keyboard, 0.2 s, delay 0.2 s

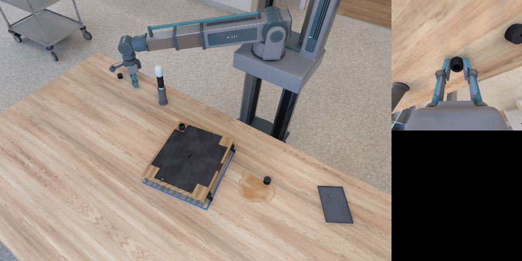R -335 1013 1206, 1 100 0, -40 0 91, 27. Base. Camera 1032, -1 76 65, 100 2 0

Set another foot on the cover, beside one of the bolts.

> d8 r33 s25 q3 x27
